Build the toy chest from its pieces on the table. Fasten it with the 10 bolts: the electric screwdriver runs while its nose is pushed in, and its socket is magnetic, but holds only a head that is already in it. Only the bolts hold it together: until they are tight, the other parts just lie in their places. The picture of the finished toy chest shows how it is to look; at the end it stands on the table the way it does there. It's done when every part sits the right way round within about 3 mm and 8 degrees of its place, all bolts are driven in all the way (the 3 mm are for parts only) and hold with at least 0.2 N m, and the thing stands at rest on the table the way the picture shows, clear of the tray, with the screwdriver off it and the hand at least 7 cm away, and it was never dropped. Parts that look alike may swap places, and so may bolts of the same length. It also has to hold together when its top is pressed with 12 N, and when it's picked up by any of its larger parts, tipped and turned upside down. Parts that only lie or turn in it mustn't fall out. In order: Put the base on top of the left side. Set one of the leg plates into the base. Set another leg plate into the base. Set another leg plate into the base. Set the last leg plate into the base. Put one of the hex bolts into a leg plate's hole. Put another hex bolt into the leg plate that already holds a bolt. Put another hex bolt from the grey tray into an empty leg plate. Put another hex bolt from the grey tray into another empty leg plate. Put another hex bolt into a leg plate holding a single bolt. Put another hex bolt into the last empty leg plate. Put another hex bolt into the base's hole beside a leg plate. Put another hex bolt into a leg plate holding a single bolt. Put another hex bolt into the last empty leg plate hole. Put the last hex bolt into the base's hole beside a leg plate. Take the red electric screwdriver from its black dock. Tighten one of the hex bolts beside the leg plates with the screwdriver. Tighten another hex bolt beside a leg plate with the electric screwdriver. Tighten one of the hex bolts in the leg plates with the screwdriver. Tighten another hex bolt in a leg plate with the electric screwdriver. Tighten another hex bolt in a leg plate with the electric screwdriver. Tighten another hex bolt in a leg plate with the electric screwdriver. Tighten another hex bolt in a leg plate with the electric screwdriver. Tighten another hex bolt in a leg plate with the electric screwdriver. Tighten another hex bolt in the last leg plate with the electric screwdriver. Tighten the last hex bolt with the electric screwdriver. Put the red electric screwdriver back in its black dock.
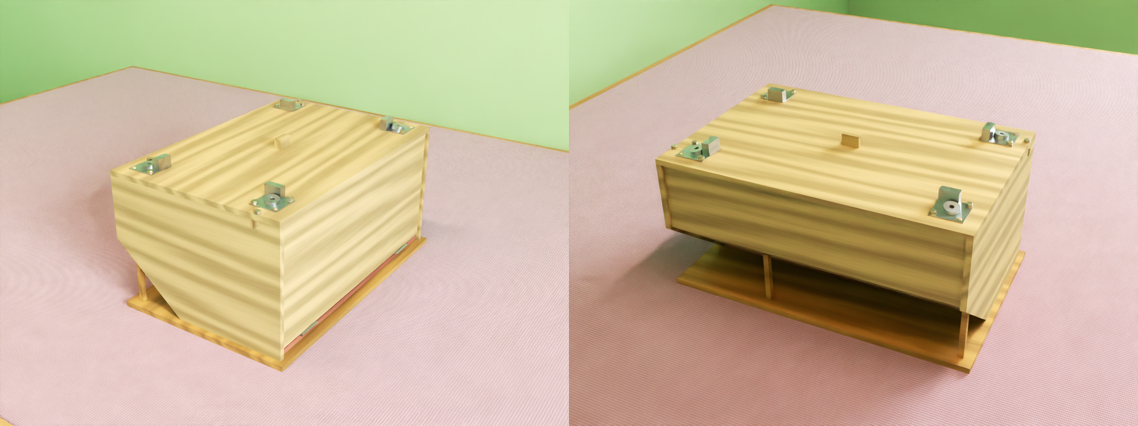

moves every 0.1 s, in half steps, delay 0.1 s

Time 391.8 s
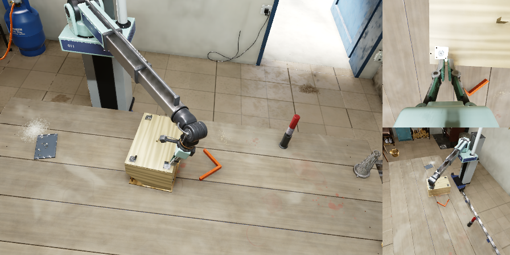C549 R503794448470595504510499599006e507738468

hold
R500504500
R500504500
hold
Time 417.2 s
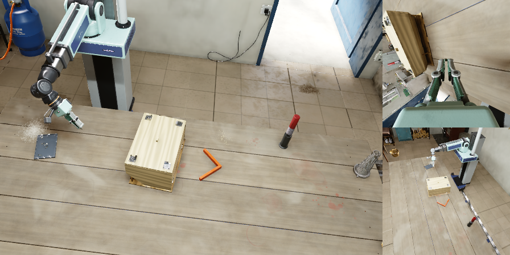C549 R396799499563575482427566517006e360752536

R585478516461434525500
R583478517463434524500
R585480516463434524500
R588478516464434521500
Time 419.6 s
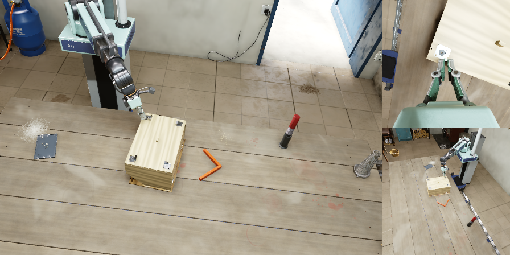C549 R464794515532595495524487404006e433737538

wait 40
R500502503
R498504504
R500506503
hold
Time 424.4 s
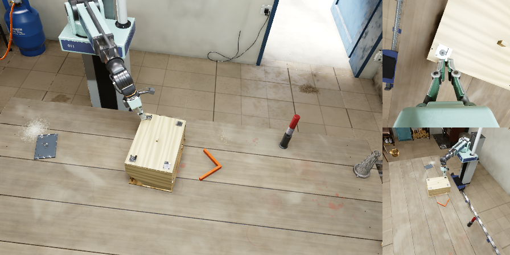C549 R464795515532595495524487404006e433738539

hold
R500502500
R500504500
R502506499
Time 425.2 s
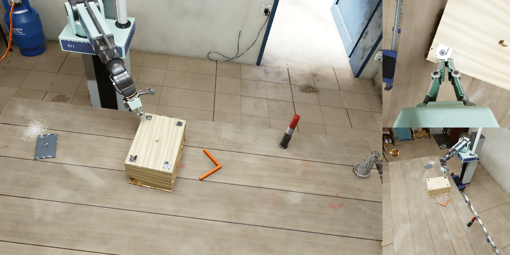C549 R464796515532595495524487404006e433739539

hold
hold
hold
hold
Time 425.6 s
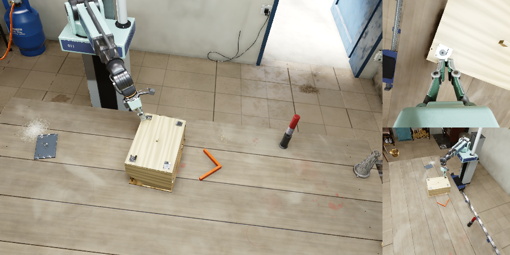C549 R464796515532595495524487404006e433739539

hold
hold
hold
hold
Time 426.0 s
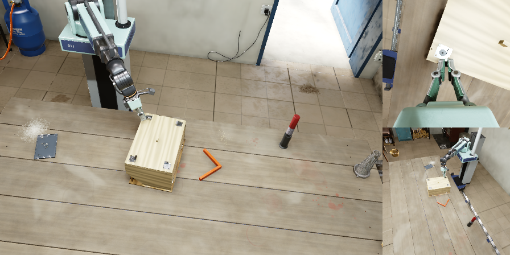C549 R464796515532595495524487404006e433739539

hold
hold
hold
hold
hold
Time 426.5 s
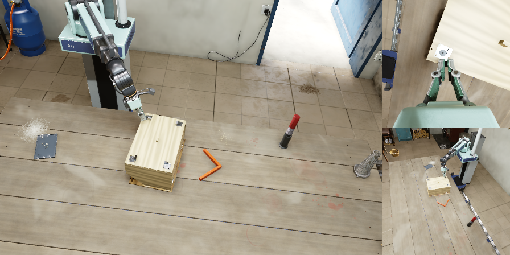C549 R464796515532595495524487404006e433739539

hold
hold
hold
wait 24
R500500500500500500515
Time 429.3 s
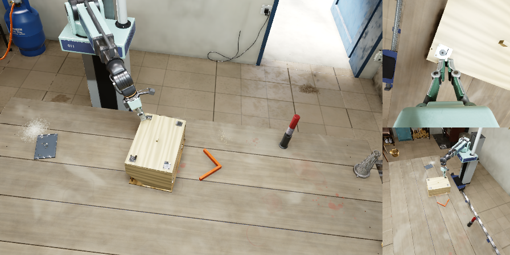C549 R464796515532595495524487404006e433739539

R500500500500500500510
hold
hold
hold
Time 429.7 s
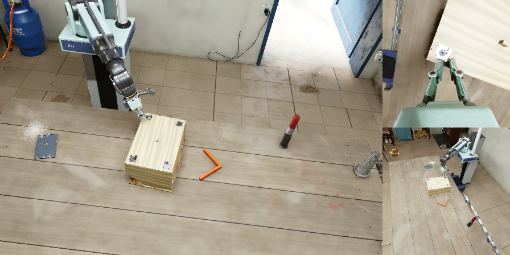C549 R464796515532595495524487404016e433739539

R497488500
R493468497499502498500
R471460494503516498500
R440466484511534495503
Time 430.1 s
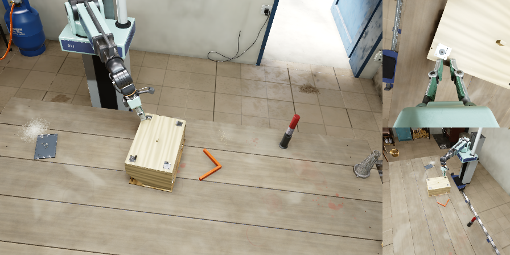C549 R463792515532594494522487403016e431736539

R415482477521550492500
R408494475529562492497
R408502475535566490500
R410506474536568492500
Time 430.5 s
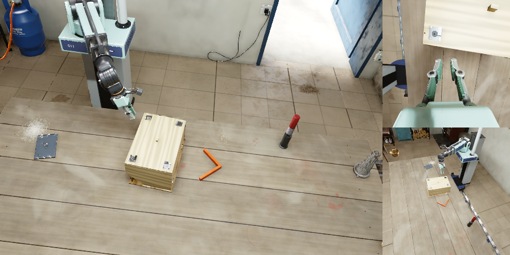C549 R449790511536593497489501401012e418735536

R409510472537566490500
R409512472537566490500
R410514474537566490500
R408512475539566492500
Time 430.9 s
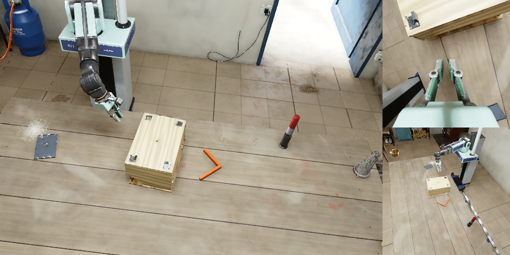C549 R436791507541591502457520412013e407737531

R409514476540566491500
R408514475540566491503
R409516476542564490503
R411518475542564490503
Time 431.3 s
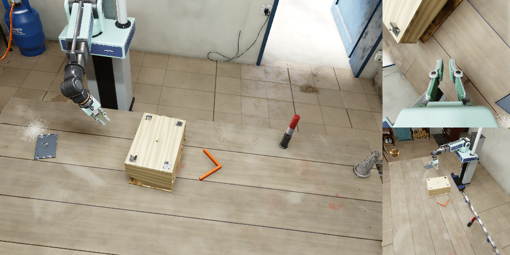C549 R421793503547588505430541442017e391740526

R411522475543562491496
R411524475545562490500
R410524474545562490500
R407524473546562489500
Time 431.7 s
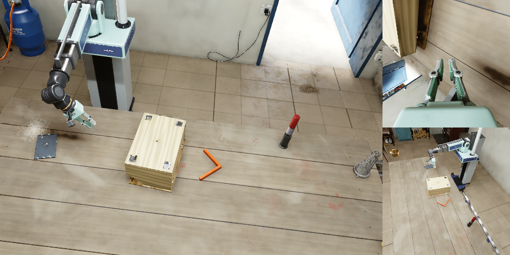C549 R406796498555583508419556483011e375745520

R407524473546560489500
R407526473548558488500
R410524474548558488500
R410526474550558487500
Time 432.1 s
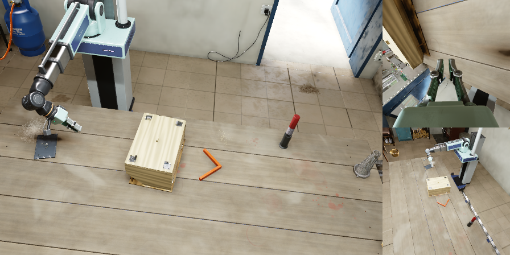C549 R389800493565575508427560533012e354753514

R409530472551556486500
R405532470550556484500
R404538468552554483500
R402538469554552483500
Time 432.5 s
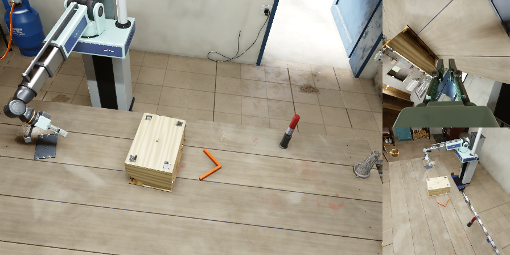C549 R375805488574567506446552566012e341759510

R405542470556550482500
R405544470558548481500
R407550473558546481500
R410556474559544480500
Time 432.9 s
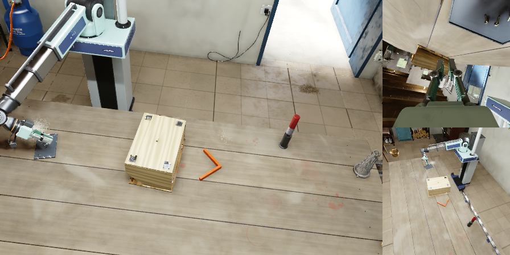C549 R358812483582557504475530592012e322770505

R421560475553538482500
R434562480544530483500
R456558487529518489500
R474550491517510493500
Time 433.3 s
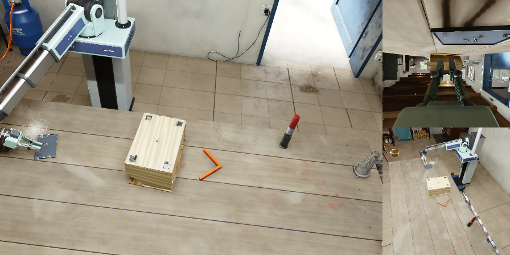C549 R345823479589546501498503600012e306784501

R488538497
R496528501
R498518501
R500512500
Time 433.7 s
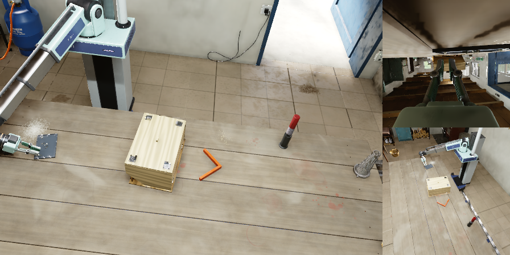C549 R342829478590544500501498600012e302793500

hold
R500504500
hold
hold
hold
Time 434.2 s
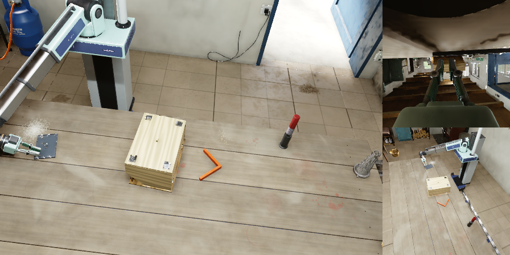C549 R342830478590544500500498600012e302794500

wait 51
R500504500
R500508500500500503500
R500510500
R500510500
R500508500
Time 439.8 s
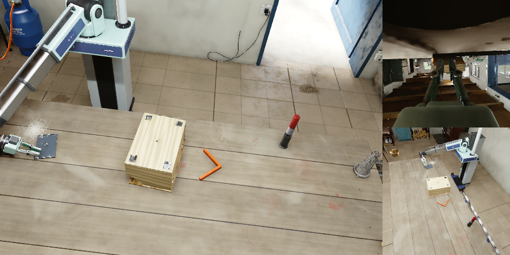C549 R342831478589545500500498600012e302794500

R500506500
R500504500
R501504502
hold
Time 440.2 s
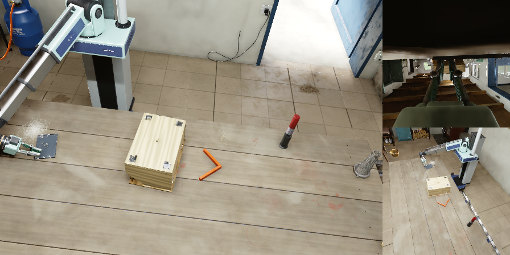C549 R342833478589546500500498600012e302795500

R501502504
hold
R498500504
hold
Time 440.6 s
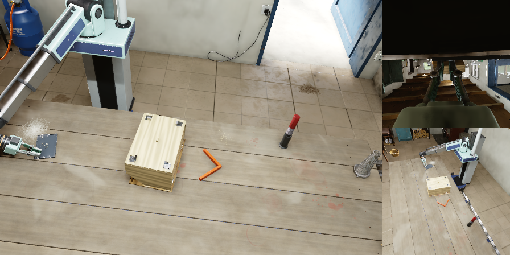C549 R342833479589546500500498600012e302796500

R498500504
hold
hold
R500500500
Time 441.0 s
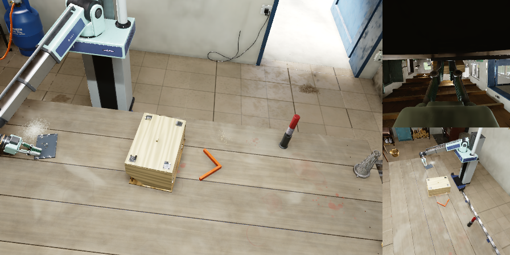C549 R342833479589546500500498600012e302796501

hold
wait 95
R499500498
R498500497500498500500
R498502497
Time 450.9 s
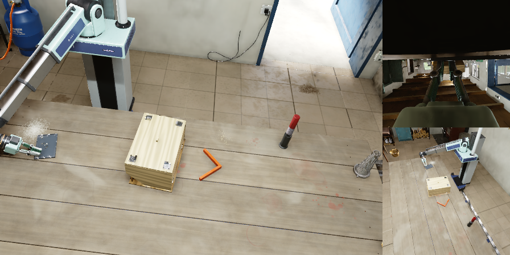C549 R342833479589546500500498600012e302796501

hold
hold
R500502500500500500494
R500502500500500500494
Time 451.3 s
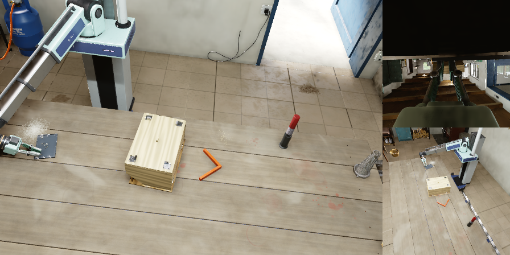C549 R342833479589545501500498600012e301796500

R500502500500500500494
hold
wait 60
R500502500500500500505
hold
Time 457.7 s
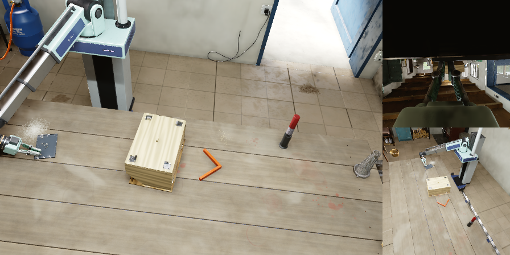C549 R342833479589545501500498600006e301796500

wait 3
R502502499
R502500499
R502502499
R502502499501500502494
R500502500501500502494
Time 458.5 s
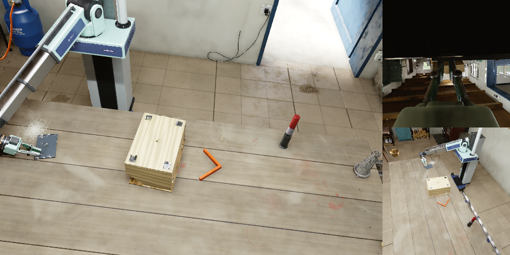C549 R342833479589545501499498600011e301796500

R500502500500500500494
R501502502
hold
hold
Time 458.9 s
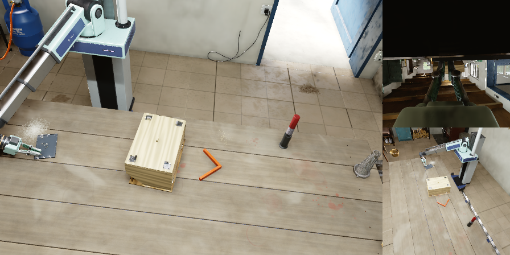C549 R342833479589545501500498600006e301796500

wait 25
R500500500
R502484499501500502500
R503462500
R520432503500498507500
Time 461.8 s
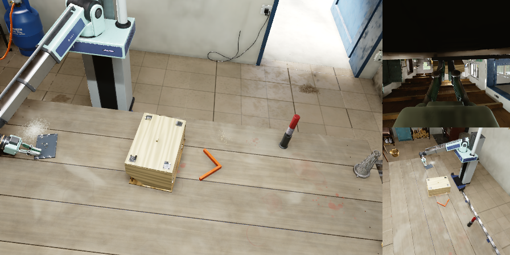C549 R342831479589546501500498600006e302794500

R540410508498498511500
R568402513498498518500
R588406516497500524500
R602418518498500528500
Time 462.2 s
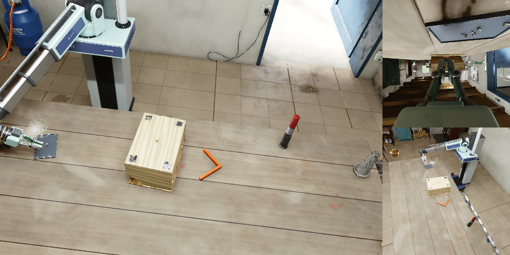C549 R349818480585552502499499600006e308781501

R609428518498500528500
R614436519498500528500
R618440521498500528500
R621446522497498530500
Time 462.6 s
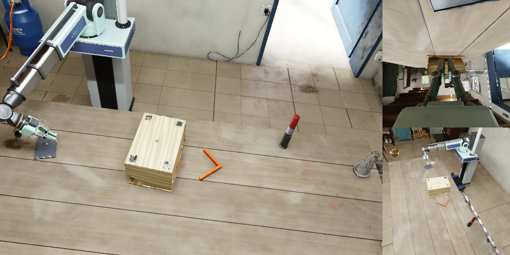C549 R370804483574568502499499600006e335759507

R621450522497498530500
R624456519497498530500
R626458521498500528500
R628460521498500528500
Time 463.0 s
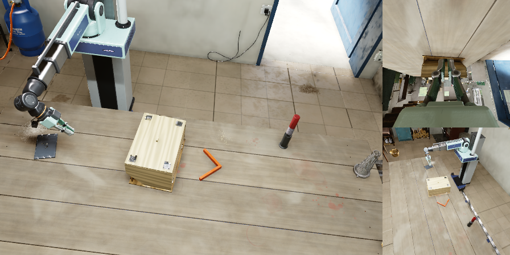C549 R391796487560580501497500600006e360746512

R627462520498500528500
R628466521497498530500
R630468520497498530500
R630472523498498528500
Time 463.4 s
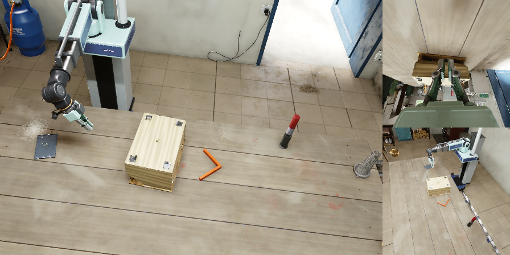C549 R410791489547588501497501600006e379739515

R628474521498500528500
R628476521498500528500
R630478520497500530500
R630480520498498528500
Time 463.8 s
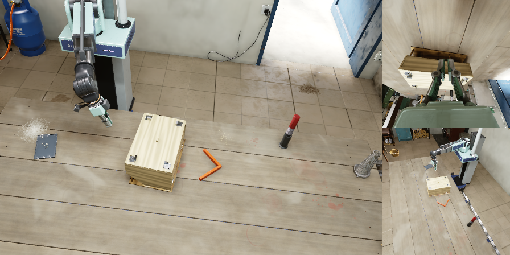C549 R431787493531595500496501600006e405732518

R628482521498498528500
R628482524498498528500
R628484524498500528500
R631488525498500528500
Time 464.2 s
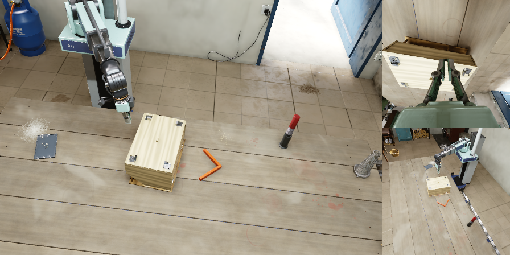C549 R453784496514599499495502600006e432727521

R631490522498500528500
R633492521497498530500
R633492518498498531500
R633496518499498530500
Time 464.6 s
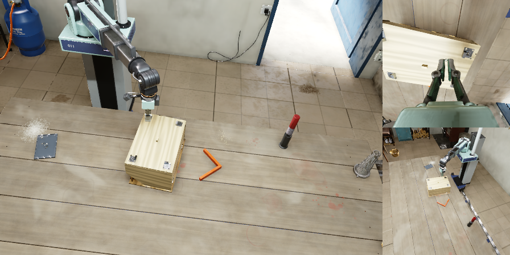C549 R478782500494600497494502600006e467725523

R632500519499498530500
R630510520498498528500
R628518521497498527500
R616532521498500521500
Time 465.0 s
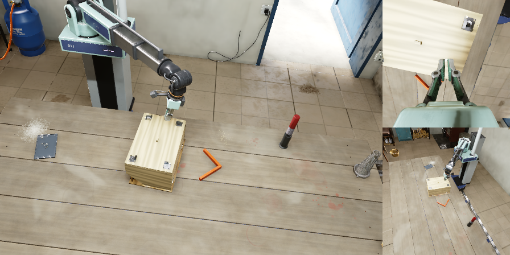C549 R497782502479598496493502600006e489726524

R596540517499500516500
R565542512
R537540508
R517534503
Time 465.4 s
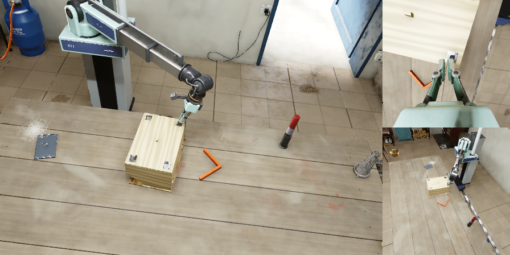C549 R513789505470595496493502600006e512734525

R506526501
R502518499
R500512500500500500500
hold
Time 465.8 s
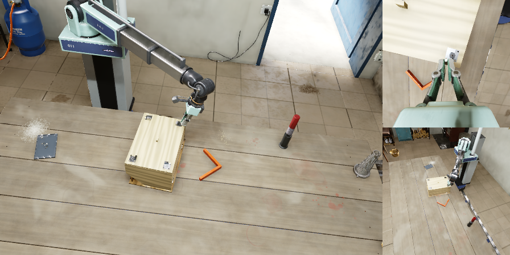C549 R514793505471596496493502600006e513736525

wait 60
R500502500
R500506500
R500508500
hold
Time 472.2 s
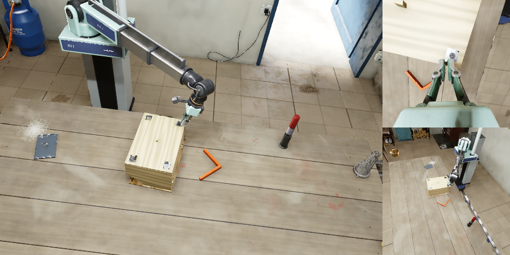C549 R514794505471595496493502600006e513738525

R502504499
hold
R500502500
hold
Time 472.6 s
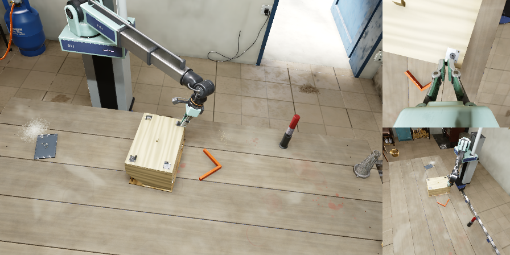C549 R514795505470595496493502600006e513738525

hold
R501502502
R502504499
R502506499
